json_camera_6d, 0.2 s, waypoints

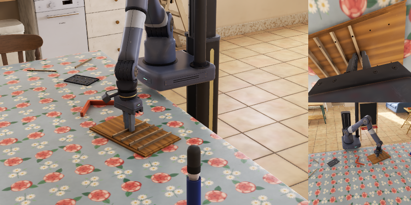R -92 92 1692, 3 92 40, -69 -27 67, 16. Base. Camera 773, -3 -92 -40
{"arm": {"position": [-0.092, 0.092, 1.692], "rotation": [-0.720, 0.299, -0.626, -0.693, -0.266, 0.670], "gripper": 0.016}, "base": [0.000, 0.000, 0.000]}

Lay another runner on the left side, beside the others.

{"arm": {"position": [-0.092, 0.082, 1.689], "rotation": [-0.720, 0.299, -0.626, -0.693, -0.266, 0.670], "gripper": 0.016}, "base": [0.000, 0.000, 0.000]}
